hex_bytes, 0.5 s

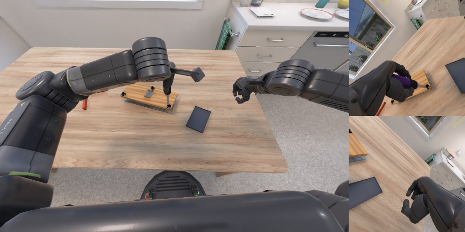R 273 397 343, 0 100 0, -6 0 100, 1, tips 17 35 106, 18 59 107, 6 43 74, -10 40 66, -21 39 60. L -26 329 348, -8 99 13, -19 11 -98, 23, tips 16 -27 124, 23 -64 125, 6 -65 125, -10 -42 57, -22 -42 51. Base. Head -3 53. Camera 559, 0 85 53, 100 0 0

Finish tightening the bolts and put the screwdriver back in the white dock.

804802800800800800FC880080080080080080080080080080080080080080080071D7038976549017F6E99800800800800800800800800800800800800800800800800800800800800
